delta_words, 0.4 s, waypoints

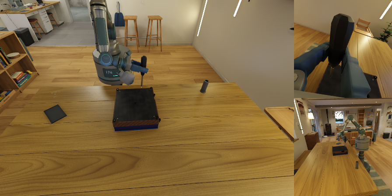R 1 434 750, 91 36 18, 19 3 -98, 31. Base. Camera 1467, 1 67 75, 100 -2 0

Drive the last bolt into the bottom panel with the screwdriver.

R right 52 down 16 away 9 cw 7 tipright 3 close 31 B500500500
